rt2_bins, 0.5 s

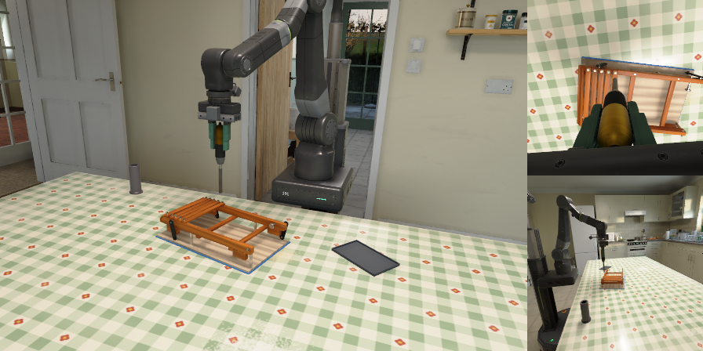R 442 -194 249, 0 0 -100, 4 100 0, 29. Base. Camera 1383 274 504, -90 -32 -31, -34 94 3

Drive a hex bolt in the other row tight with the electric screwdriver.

0 201 110 122 128 127 104 210 128 128 128
